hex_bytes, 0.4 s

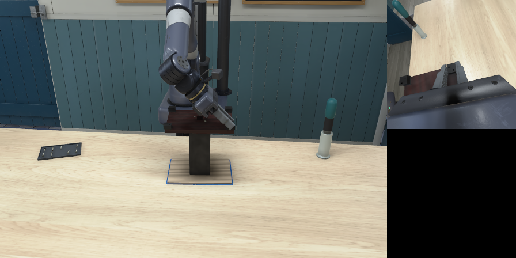R 102 437 961, 70 71 -3, -4 -1 -100, 22. Base. Camera 649, 0 43 90, 100 1 0

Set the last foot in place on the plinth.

7F880C7F180180D800ACE800800800
